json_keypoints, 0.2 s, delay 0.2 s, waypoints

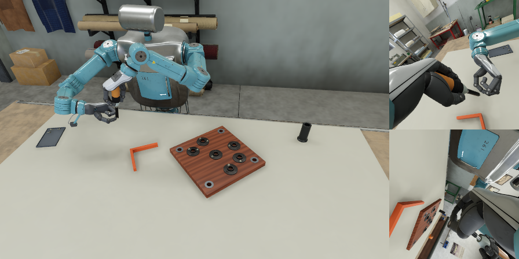R 579 -34 924, 32 87 -37, -94 35 0, 0, tips 18 42 106, 19 52 107, 6 45 65. L 600 2 1041, -7 -18 -98, -74 67 -7, 21, tips 16 -22 124, 25 -61 126, 6 -57 126. Base. Camera 1351 481 1550, -76 -16 -63, -18 98 -3
{"right": {"points": [540.1, -138.5, 969.3, 588.3, -37.7, 924.5, 569.6, -30.7, 924.4], "thumb": [17.6, 41.5, 105.6], "index": [19.2, 52.3, 106.9], "middle": [6.0, 44.6, 64.6]}, "left": {"points": [609.2, 24.4, 1158.8, 585.2, 16.4, 1039.7, 615.7, -11.5, 1042.6], "thumb": [15.8, -22.4, 124.1], "index": [24.5, -60.7, 126.1], "middle": [6.2, -57.1, 125.8]}, "base": [0.0, 0.0, 0.000]}

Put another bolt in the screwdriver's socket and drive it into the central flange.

{"right": {"points": [539.5, -138.2, 969.5, 588.7, -37.9, 924.5, 569.3, -30.5, 924.4], "thumb": [18.1, 43.1, 104.9], "index": [19.6, 50.5, 105.7], "middle": [6.0, 44.8, 65.2]}, "left": {"points": [608.6, 23.5, 1159.5, 590.4, 10.8, 1040.9, 609.9, -7.5, 1042.8], "thumb": [15.3, -33.6, 122.1], "index": [22.7, -54.2, 123.5], "middle": [5.9, -54.7, 124.4]}, "base": [0.0, 0.3, 0.000]}
